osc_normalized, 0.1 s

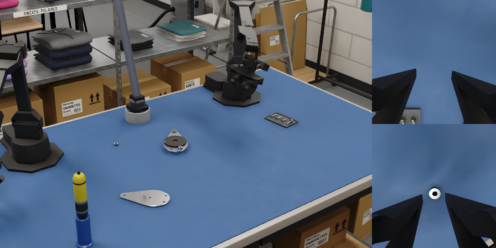R 316 -699 47, 0 1 -100, 71 -70 0, 26. L 282 298 126, -4 -14 -99, -99 -11 6, 40. Camera 1790 -1032 1016, -73 52 -45, 58 82 1

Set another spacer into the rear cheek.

[0.001, -0.001, -0.022, 0.000, 0.000, 0.000, 0.21, 0.032, 0.107, 0.018, -0.019, -0.020, -0.092, -0.22]
